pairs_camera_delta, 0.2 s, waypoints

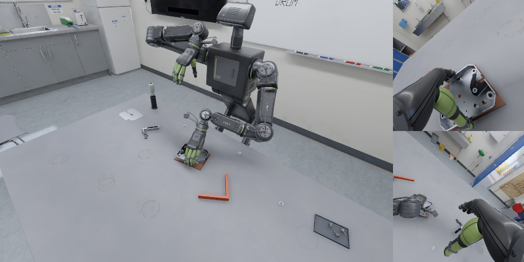R -44 -261 892, -2 78 63, -66 46 -59, 96, tips 15 -12 123, 21 106 124, 4 106 125, -13 107 122, -28 104 102. L -19 125 949, -2 78 63, 46 -55 70, 96, tips 15 19 120, 21 -113 121, 4 -111 123, -13 -111 120, -28 -102 104. Base. Camera 714, 2 -78 -63

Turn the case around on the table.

R: position x=+0 y=+0 z=+0 | L: position x=+1 y=-1 z=-1 rotation rx=-0.2 ry=-0.4 rz=-0.6 thumb thumb_x=+2 thumb_y=-9 thumb_z=+3 index index_x=+0 index_y=+12 index_z=+5 middle middle_x=+0 middle_y=+5 middle_z=+1 ring ring_x=+1 ring_y=+5 ring_z=+2 little little_x=+0 little_y=+0 little_z=+0
